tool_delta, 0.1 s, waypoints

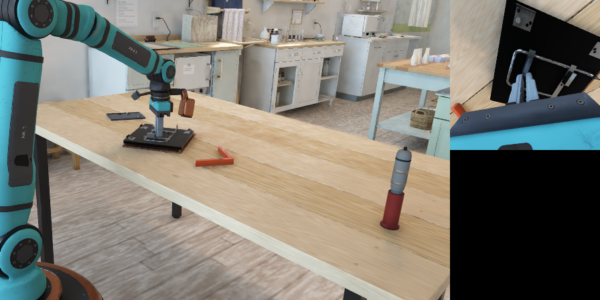R -204 490 1578, -1 100 0, -39 0 92, 7. Base. Camera 1297, 2 32 95, 100 -7 0

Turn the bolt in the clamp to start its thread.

R502496502500499562498 B500500500
